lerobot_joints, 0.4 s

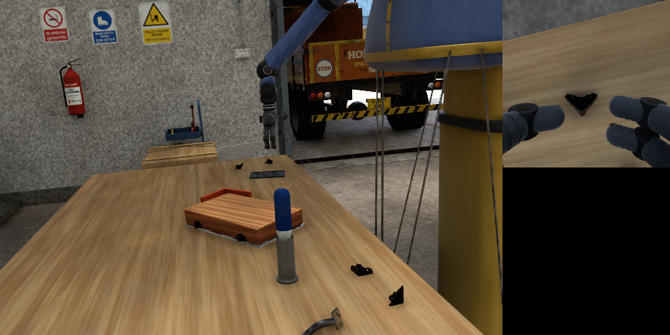R joints 80 94 -124 96 -46 -4 17, 369 -814 838, 0 0 -100, 29 96 0, 41, tips 0 -33 162, 15 31 161, -15 31 161. Torso joints 911. Base. Camera 697 1206 1222, -11 -97 -23, -99 13 -8
{"j1.pos": 79.9, "j2.pos": 93.8, "j3.pos": -123.6, "j4.pos": 95.9, "j5.pos": -46.4, "j6.pos": -3.9, "j7.pos": 17.3, "grip.pos": 27, "thumb_x.pos": 0.0, "thumb_y.pos": -32.6, "thumb_z.pos": 162.1, "index_x.pos": 15.2, "index_y.pos": 31.0, "index_z.pos": 161.4, "middle_x.pos": -15.2, "middle_y.pos": 31.0, "middle_z.pos": 161.4, "t1.pos": 911.1, "forward.pos": 0.0, "left.pos": 0.0, "turn_left.pos": 0.0}

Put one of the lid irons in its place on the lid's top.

{"j1.pos": 77.3, "j2.pos": 91.9, "j3.pos": -122.8, "j4.pos": 93.7, "j5.pos": -44.4, "j6.pos": -2.5, "j7.pos": 59.9, "grip.pos": 30, "thumb_x.pos": 0.0, "thumb_y.pos": -35.2, "thumb_z.pos": 159.4, "index_x.pos": 15.2, "index_y.pos": 33.9, "index_z.pos": 160.5, "middle_x.pos": -15.2, "middle_y.pos": 33.9, "middle_z.pos": 160.5, "t1.pos": 911.1, "forward.pos": 0.0, "left.pos": 0.0, "turn_left.pos": 0.0}
